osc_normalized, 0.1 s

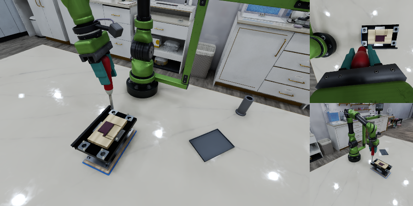R 280 17 236, -4 24 -97, 99 17 0, 38. Camera 607 294 500, -70 -25 -67, -38 92 6

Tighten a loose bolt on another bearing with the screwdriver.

[0.000, -0.002, -0.007, 0.000, 0.000, 0.000, 0.99]
